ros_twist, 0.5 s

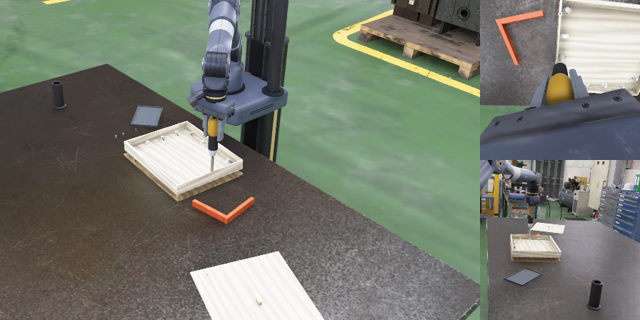R 496 429 183, 0 0 -100, 30 -95 0, 36. Base. Camera 1514 1558 1062, -60 -59 -54, -73 68 5

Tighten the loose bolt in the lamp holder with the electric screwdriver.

twist: {linear: {x: 0.002, y: 0.001, z: 0.006}, angular: {x: 0.01, y: 0.01, z: 0.00}}
gripper: {position: 0.000}
cmd_vel: {linear: {x: 0.000, y: 0.000}, angular: {z: 0.000}}
